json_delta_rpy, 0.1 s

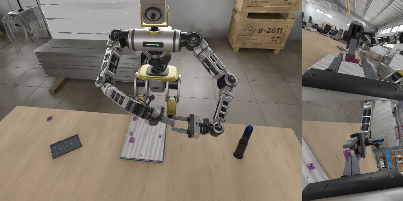R 476 145 906, -11 86 -51, 13 52 85, 0. L 466 158 894, 6 -99 13, -98 -4 17, 57. Base. Camera 1140 176 1590, -76 -15 -63, -17 99 -3

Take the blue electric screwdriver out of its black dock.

{"right": {"position": {"x": 1.1, "y": -1.7, "z": 1.0}}, "left": {"position": {"x": -0.2, "y": 2.2, "z": 0.0}, "grip": 0.55}}
